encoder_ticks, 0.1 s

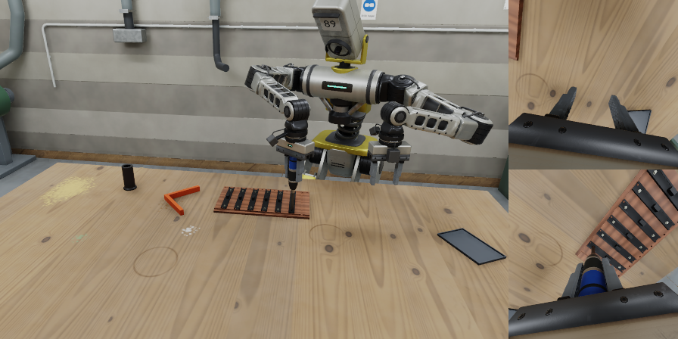R joints 99 0 -106 59 -73 81 71, 518 22 135, -1 0 -100, -26 -97 0, 32. L joints 64 60 -58 114 -98 103 -98, 400 271 133, 0 1 -100, -54 84 0, 60. Torso joints 347. Base. Camera 1491 454 623, -79 -46 -40, -51 86 1
3179,2052,837,2724,1217,2972,2858,32,2778,2729,1386,3345,929,3223,935,60,347,0,0,2048

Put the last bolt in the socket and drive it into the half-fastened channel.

3180,2058,837,2726,1218,2973,2855,22,2778,2729,1386,3346,929,3223,935,60,347,0,0,2048
